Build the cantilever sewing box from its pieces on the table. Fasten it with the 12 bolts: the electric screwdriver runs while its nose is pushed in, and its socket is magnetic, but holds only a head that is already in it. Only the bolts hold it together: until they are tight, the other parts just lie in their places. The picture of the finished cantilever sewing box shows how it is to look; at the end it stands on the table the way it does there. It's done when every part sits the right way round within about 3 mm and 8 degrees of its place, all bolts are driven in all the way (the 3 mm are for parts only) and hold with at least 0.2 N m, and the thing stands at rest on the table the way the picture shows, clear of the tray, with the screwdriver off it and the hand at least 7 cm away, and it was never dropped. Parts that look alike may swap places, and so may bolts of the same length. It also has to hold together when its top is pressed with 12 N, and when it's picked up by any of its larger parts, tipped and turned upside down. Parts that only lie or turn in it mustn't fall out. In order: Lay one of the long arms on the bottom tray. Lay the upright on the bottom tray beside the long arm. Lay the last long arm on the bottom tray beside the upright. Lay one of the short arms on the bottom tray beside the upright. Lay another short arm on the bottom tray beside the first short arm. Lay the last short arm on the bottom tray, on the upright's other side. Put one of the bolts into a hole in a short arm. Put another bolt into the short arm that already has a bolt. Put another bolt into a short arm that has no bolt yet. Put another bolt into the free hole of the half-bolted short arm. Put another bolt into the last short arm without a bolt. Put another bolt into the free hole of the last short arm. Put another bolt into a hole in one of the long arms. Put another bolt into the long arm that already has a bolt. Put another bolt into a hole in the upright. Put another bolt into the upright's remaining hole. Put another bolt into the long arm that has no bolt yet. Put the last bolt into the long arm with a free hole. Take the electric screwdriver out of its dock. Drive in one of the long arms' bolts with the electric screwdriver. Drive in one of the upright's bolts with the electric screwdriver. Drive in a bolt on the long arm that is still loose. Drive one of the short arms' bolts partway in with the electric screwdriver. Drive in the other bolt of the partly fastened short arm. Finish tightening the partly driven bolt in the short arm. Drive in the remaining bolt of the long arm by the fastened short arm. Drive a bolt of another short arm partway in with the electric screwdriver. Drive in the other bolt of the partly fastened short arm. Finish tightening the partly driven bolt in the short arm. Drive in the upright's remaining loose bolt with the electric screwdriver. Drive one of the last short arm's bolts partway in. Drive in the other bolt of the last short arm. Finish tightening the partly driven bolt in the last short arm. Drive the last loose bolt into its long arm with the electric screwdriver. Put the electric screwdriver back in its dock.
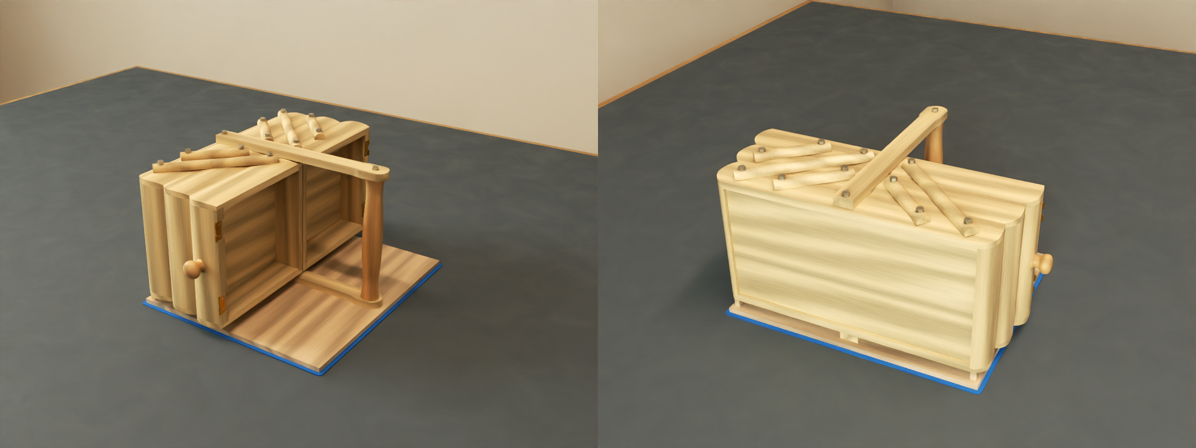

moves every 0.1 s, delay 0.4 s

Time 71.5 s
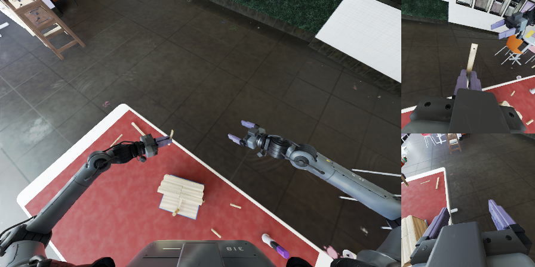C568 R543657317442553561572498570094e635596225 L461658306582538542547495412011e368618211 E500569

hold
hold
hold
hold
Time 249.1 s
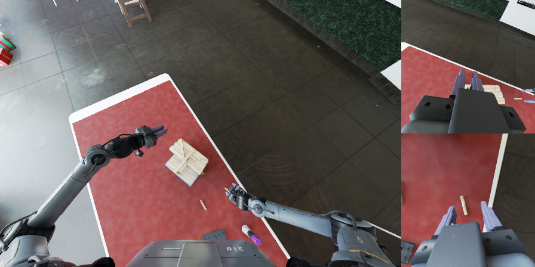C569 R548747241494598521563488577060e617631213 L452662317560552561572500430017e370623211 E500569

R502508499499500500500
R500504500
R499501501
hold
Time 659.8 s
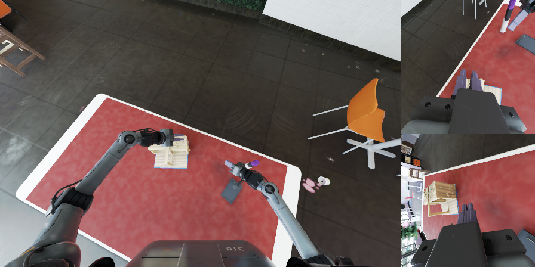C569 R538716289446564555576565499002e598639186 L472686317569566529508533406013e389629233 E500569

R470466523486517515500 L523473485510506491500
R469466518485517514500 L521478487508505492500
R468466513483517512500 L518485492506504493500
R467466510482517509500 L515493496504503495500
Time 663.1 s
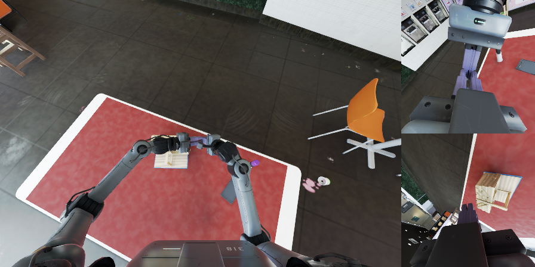C569 R501673312457575550503557418002e551650200 L500670309589537528502557418013e395635228 E500569

hold
hold
hold
hold
L500500500500500500487
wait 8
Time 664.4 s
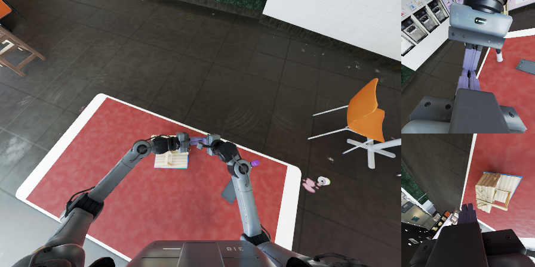C569 R501673312457575550503557418002e551650200 L500670309589537528502557418006e395635228 E500569

hold
hold
hold
hold
R500500500500500500515
R500500500500500500508
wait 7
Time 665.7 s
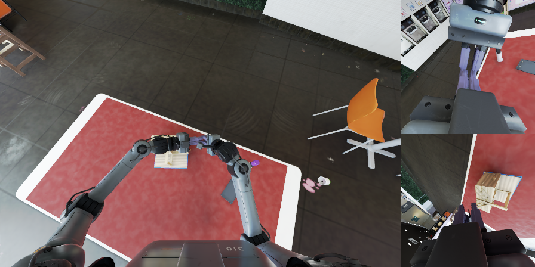C569 R501673312457575550503557418017e551650200 L500670309589537528502557418006e395635228 E500569

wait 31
R503503501 L498499499
R507507501500501500500 L495497497
R514514498501504500500 L491498495498498501500
R521522493503508500500 L487501493496496502500
R526527485503511501500 L482507492494493503500
R528529479502512500500 L477511492492490505500
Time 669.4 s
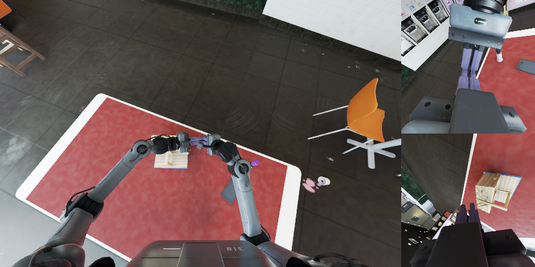C569 R501674312457575550503557418010e551650200 L500670309589537528502557418006e395635228 E500569

R528531477500512500500 L474517492490488506500
R528532476498512499500 L473521493488487507500
R528533475496512499500e507492475 L473522493487486507500
R526533473494511499500 L473522491487485508500
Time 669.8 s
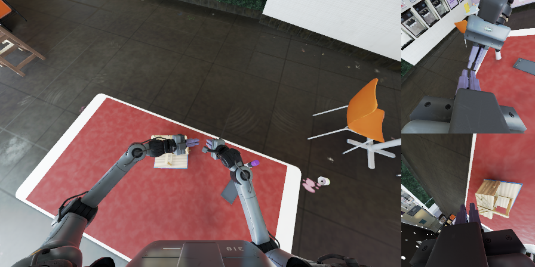C569 R510682309462573556494559419010e559649192 L494671306586541531506553415006e391634223 E500569

R527533472492510498500 L472523491488486508500
R527532472491510498500 L471523492488486507500
R526531474490510498500 L470523492487486507500
R525532474488510498500e499497494 L471522490487486508500
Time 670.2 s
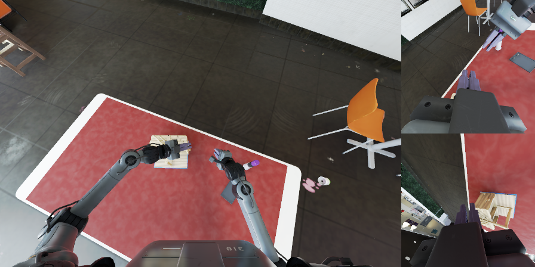C569 R522696299473575560480557420010e565645179 L482679302574555538519538409006e386632215 E500569

R525534474486511497500 L472522491487486508500
R527535473485511496500 L473523491487486508500
R526536472484511496500 L472523491488486508500
R525536470483512495500e500504508 L473522489488486508500
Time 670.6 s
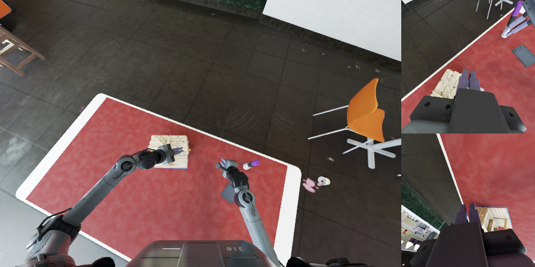C569 R534711287484583553469547417010e565642172 L469689298559570541535523409006e383630210 E500569

R526535469481512494500 L474523489487486507500
R528533469478512493500 L475524490488486507500
R526531470478512493500 L479521492490489507500
R522529472479511493500 L483517493491491505500
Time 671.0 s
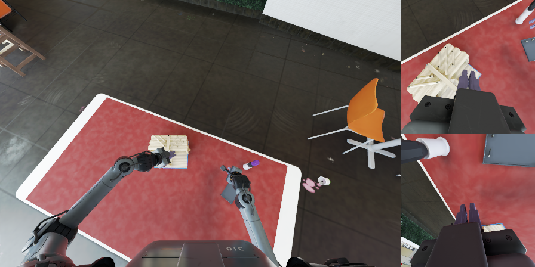C569 R546727276496594535457530415010e563643172 L457699294541583537553511416006e382629209 E500569

R516525479483509494500 L488514496494493503500
R510520488489506496500 L493512498497496502500
R505514494e502503512 L496509499498499502500
R502509498 L499505500
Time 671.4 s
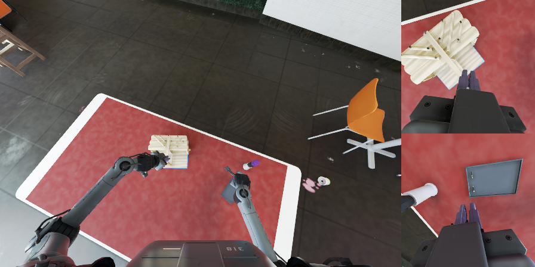C569 R558742262510599504444509418010e564646180 L446709289526592528568503427006e383630209 E500569

L501502501500500500500
R499501501
R499500501500500500500 L500500500
hold
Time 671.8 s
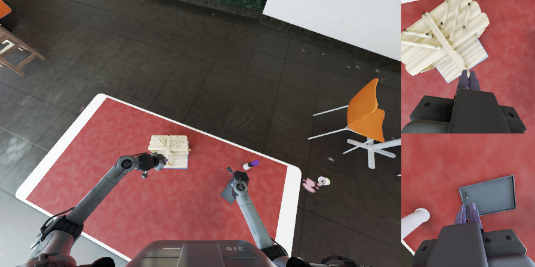C569 R563751256516598485436499423010e565648188 L442715288521595523573501431006e385632210 E500569

hold
hold
hold
hold
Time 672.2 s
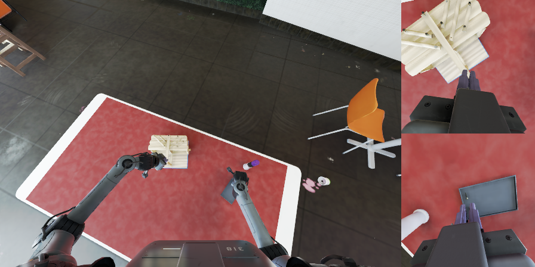C569 R563752256516598485436499423010e565648189 L442715288521595523573501431006e385632210 E500569

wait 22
R500501500 L500501500
R499503499500499500500 L499502500
R499504499 L499503500
R499505500500499500500 L499503500
R499506500 L500503501
R499506500500499500500 L500503501
R499506499 L500503500
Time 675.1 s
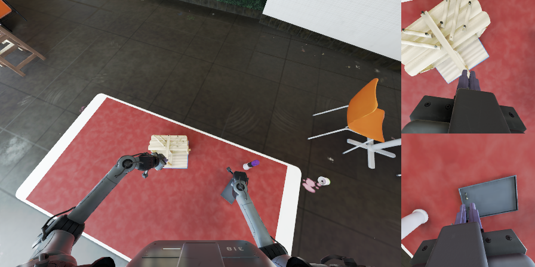C569 R563753256516598486437499422010e564649189 L442716288521595523573501431006e385632210 E500569

R499506500500499500500 L499503500
R499505500 L499503500
R499505500 L500503500
R499504500
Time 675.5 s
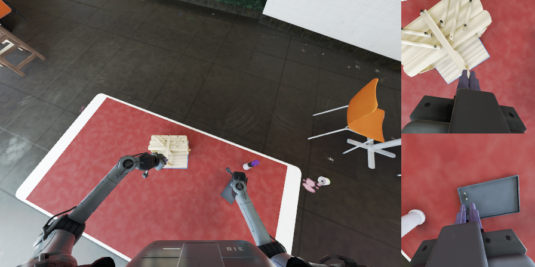C569 R563756256516598486438499422010e564649190 L442717288521595523573501431006e386632210 E500569

L500501500
hold
hold
hold
